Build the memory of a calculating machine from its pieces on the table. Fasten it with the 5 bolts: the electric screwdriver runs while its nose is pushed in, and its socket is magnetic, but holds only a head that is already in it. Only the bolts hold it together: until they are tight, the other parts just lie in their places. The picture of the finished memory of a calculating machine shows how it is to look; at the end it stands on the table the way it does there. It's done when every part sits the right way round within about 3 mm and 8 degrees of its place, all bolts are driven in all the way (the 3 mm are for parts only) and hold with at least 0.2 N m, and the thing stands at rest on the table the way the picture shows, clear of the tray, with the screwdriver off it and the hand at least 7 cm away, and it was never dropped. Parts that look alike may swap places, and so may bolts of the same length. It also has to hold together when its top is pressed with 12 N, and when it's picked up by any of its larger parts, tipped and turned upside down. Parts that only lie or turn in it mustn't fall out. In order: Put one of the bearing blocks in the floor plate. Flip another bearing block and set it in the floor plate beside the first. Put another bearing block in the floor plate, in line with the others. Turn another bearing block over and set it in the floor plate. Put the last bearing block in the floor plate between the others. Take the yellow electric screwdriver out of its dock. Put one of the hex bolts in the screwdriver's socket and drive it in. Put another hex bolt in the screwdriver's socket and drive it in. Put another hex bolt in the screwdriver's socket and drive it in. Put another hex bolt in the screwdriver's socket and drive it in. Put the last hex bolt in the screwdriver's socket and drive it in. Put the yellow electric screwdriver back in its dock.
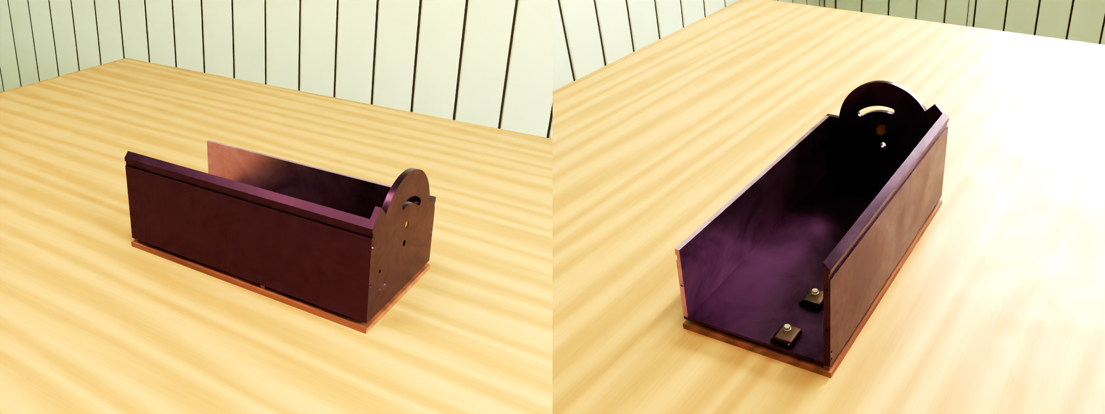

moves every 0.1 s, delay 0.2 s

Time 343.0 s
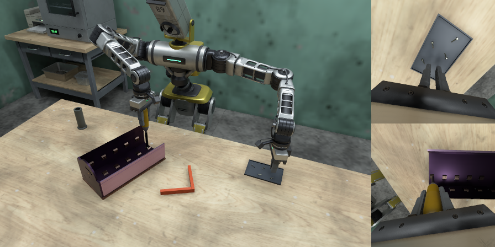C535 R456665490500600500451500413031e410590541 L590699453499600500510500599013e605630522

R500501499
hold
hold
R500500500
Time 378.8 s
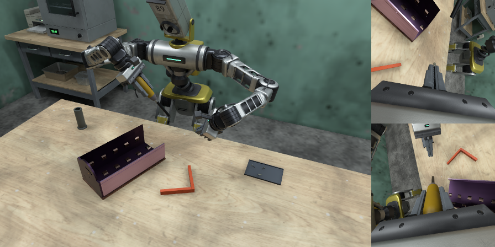C535 R464627486557582500459528413031e396614540 L505662477450564558541459581002e581632499

L466492517502504510500
L473495514502503507500
L479498511501502505500
L485501509e496500498
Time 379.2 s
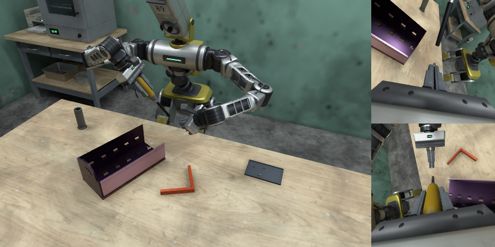C535 R464627486557582500459528413031e396614540 L492659484446556563551462577002e576636497

L491502506
L496501503
L498500502
hold
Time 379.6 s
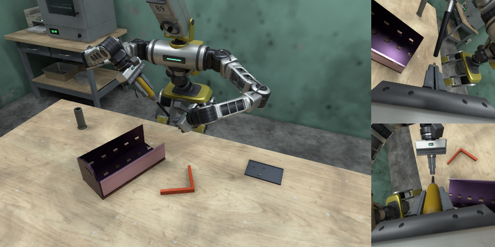C535 R464627486557582500459528413031e396614540 L488660486445555563552463577002e574636496

L500500500
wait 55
R502500500
R504500499
R506501498
